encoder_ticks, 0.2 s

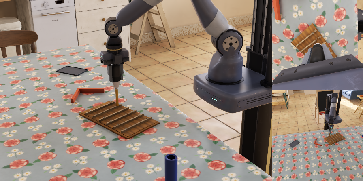R joints 23 40 85 -1 55 71, 492 -185 150, 0 -1 -100, -100 6 0, 36. Torso joints 499. Base. Camera 1099 1287 773, -39 -83 -40, -90 44 -3
2309,2506,3015,2040,2670,2856,36,499,0,0,2048

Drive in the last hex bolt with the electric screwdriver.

2300,2533,2974,2027,2717,2872,0,499,0,0,2048
